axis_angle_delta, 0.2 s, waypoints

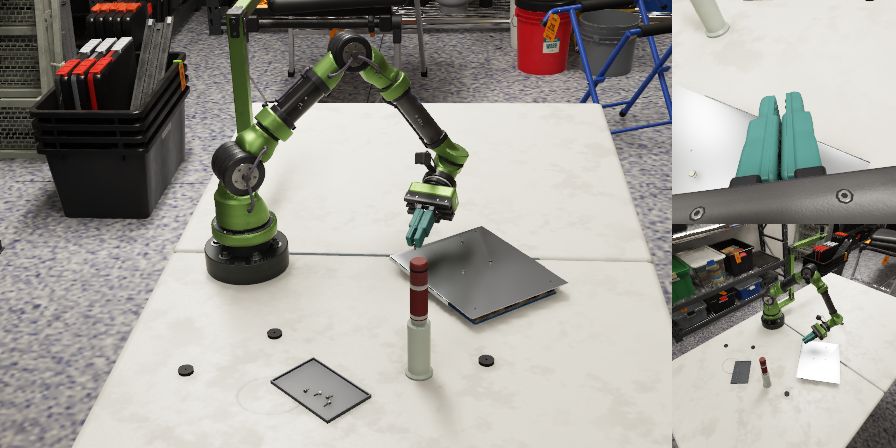R 343 -36 87, -30 -87 -39, -94 33 -2, 6. Camera 422 -1718 1019, -12 87 -47, 99 11 -4

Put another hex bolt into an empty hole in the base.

position: 2.1 3.1 -0.5; rotation: -0.69 0.16 0.71 9.2; gripper: 0.0
